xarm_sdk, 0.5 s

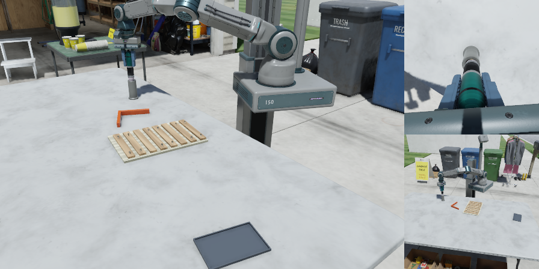R -250 -593 170, 0 0 -100, -35 -93 0, 30. Base. Camera 1304 -560 556, -88 17 -44, 20 98 0
arm.set_servo_cartesian([-249.7, -593.1, 170.0, -179.8, -0.1, -20.8])
arm.set_gripper_position(229)
base.move(0.0, 0.0, 0.0)

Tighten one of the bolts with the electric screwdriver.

arm.set_servo_cartesian([-246.3, -590.7, 261.2, -180.0, -0.1, -20.8])
arm.set_gripper_position(0)
